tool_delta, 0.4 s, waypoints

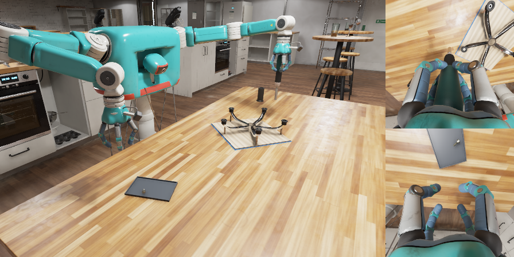R -235 362 700, 0 100 0, -96 0 -29, 50, tips 0 -31 123, 31 0 123, 0 32 123, -31 0 123. L 440 235 1252, 2 100 -4, -5 -4 -100, 24, tips 0 16 122, 15 0 122, 0 -22 122, -21 0 122. Base. Camera 512, 0 41 91, 100 0 0

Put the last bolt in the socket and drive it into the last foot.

R501498500500500498501t500500500i500500500m500500500r500500500 L500498499500499498485t499485491i476491484m497532478r531492480 B500500502
